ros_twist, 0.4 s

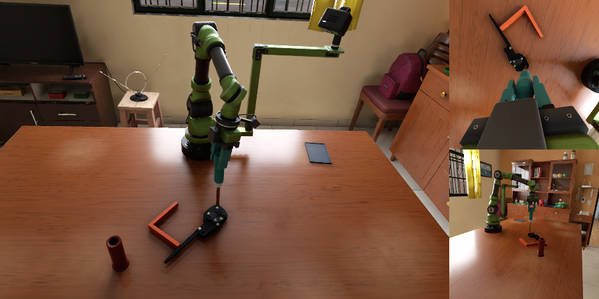R 368 65 239, 8 -14 -99, -89 -46 0, 37. Camera 1037 26 797, -79 7 -61, 4 100 5

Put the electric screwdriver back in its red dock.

twist: {linear: {x: 0.050, y: -0.069, z: 0.092}, angular: {x: -0.11, y: -0.05, z: 0.02}}
gripper: {position: 0.027}
